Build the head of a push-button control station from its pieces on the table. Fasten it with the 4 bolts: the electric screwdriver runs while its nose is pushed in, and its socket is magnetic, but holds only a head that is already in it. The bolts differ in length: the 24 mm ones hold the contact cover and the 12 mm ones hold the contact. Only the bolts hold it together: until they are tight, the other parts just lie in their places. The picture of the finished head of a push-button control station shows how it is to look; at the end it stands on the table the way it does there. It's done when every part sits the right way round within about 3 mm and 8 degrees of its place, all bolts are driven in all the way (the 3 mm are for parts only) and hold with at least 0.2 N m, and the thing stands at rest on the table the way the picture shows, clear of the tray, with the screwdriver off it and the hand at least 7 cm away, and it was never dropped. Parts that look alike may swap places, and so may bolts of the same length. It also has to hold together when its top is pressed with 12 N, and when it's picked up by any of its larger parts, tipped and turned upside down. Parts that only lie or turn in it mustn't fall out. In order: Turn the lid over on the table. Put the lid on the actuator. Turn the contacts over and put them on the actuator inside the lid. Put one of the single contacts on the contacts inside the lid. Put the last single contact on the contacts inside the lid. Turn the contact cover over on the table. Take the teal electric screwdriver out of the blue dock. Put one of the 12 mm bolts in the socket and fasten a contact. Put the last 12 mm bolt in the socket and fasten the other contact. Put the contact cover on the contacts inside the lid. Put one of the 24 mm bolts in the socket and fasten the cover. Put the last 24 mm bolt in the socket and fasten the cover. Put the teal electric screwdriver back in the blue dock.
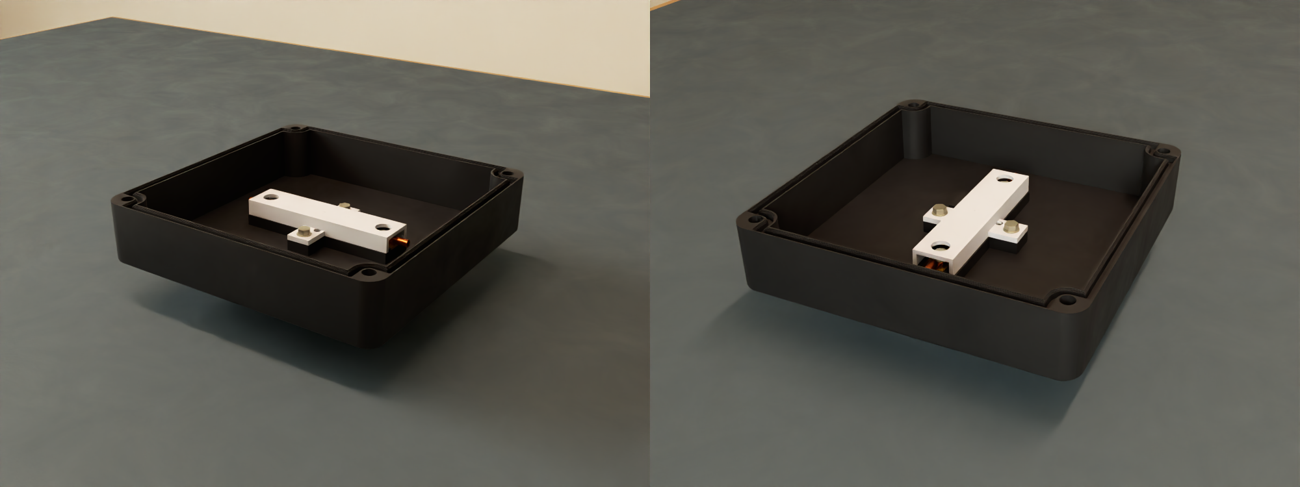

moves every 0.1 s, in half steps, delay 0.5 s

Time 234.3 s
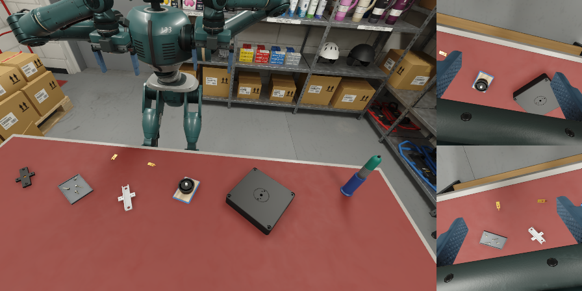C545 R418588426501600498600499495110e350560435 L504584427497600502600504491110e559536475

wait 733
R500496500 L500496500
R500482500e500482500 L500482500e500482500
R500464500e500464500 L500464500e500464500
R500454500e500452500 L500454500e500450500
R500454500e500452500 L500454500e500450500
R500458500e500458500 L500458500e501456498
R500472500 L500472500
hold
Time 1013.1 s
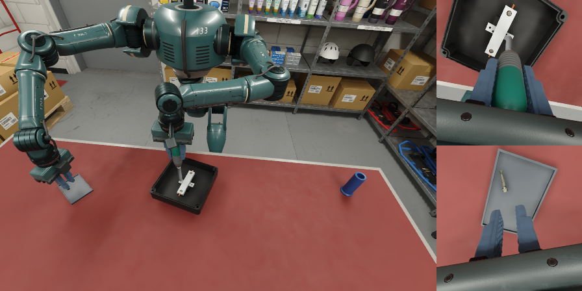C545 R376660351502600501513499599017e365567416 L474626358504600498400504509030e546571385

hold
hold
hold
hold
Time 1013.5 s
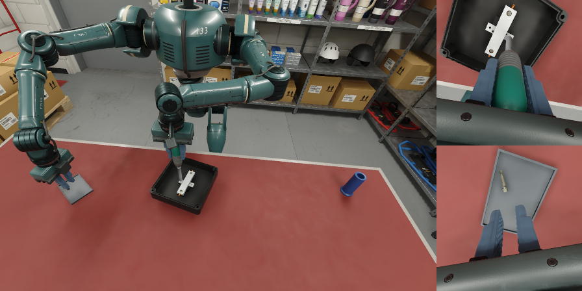C545 R376660351502600501513499599017e365567416 L474626358504600498400504509030e546571385

hold
hold
hold
hold
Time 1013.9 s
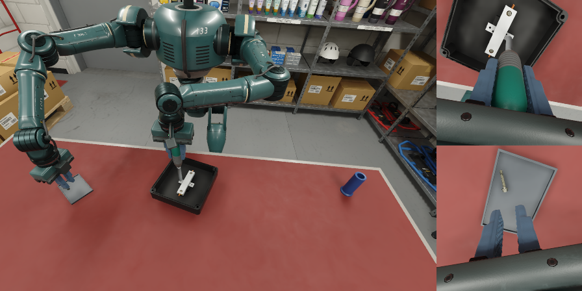C545 R376660351502600501513499599017e365567416 L474626358504600498400504509030e546571385

hold
hold
L500514500
hold
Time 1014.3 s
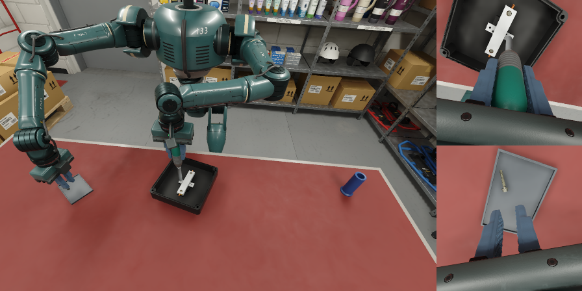C545 R376660351502600501513499599017e365567416 L474626358504600498400504509030e546571385

L500512500
hold
hold
hold
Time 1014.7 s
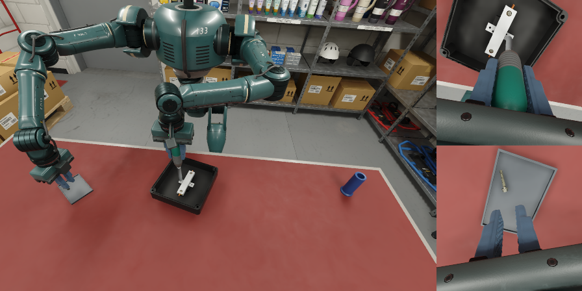C545 R376660351502600501513499599017e365567416 L474626358504600498400504509030e546571385

hold
hold
L500514500
hold
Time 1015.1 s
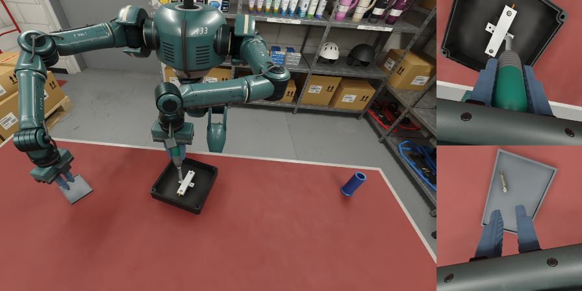C545 R376660351502600501513499599017e365567416 L474626358504600498401504509030e546571385

hold
hold
hold
Le501532503
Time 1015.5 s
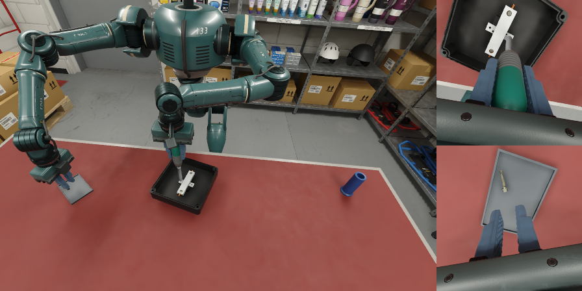C545 R376660351502600501513499599017e365567416 L474626358504600498400504509030e546571385

hold
hold
L500512500
hold
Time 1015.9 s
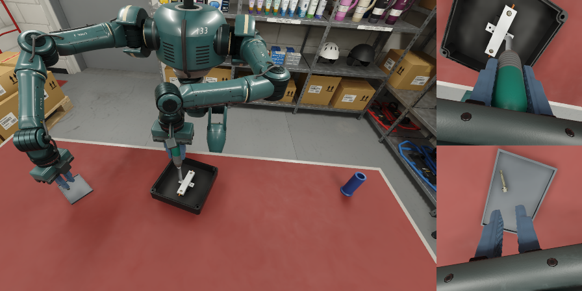C545 R376660351502600501513499599017e365567416 L474626359504600498400504509030e546571385

hold
hold
L500514500
hold
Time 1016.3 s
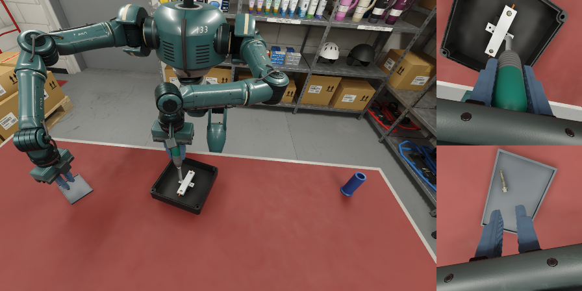C545 R376660351502600501513499599017e365567416 L473626359504600498401504509030e546574385

hold
L500512500
hold
hold
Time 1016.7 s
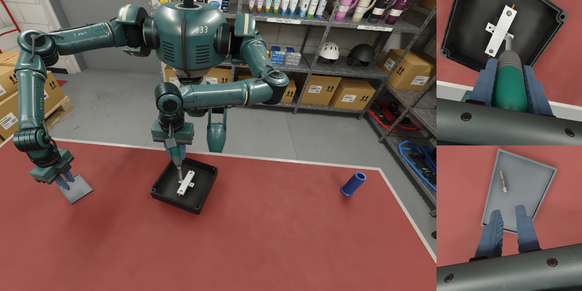C545 R377660351502600501513499599017e365567416 L474626358504600498400504509030e546574385

hold
hold
hold
hold
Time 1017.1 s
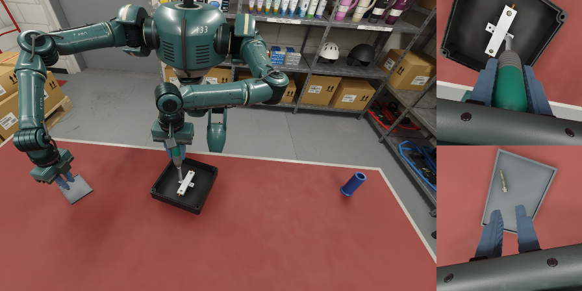C545 R376660351502600501513499599017e365567416 L473626358504600498401504509030e545574385

hold
L500514500
hold
hold
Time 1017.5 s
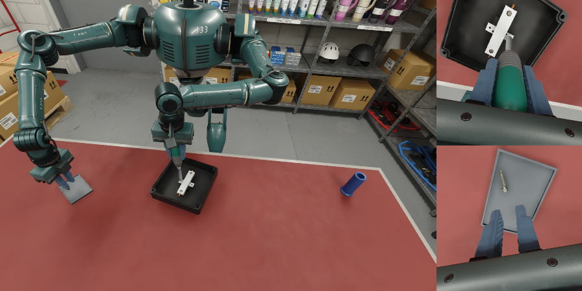C545 R376660351502600501513499599017e365567416 L473626358504600498401504509030e545574385

L500512500
hold
hold
hold
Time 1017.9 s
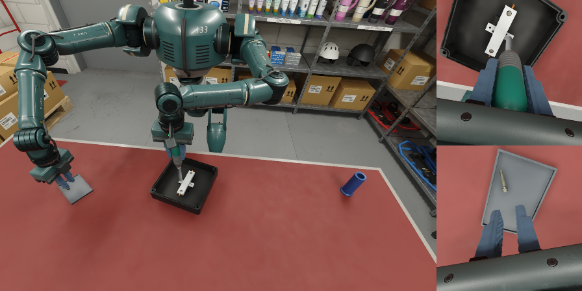C545 R376660351502600501513499599017e365567416 L474626358504600498401504509030e545574385

L500514500
hold
hold
hold
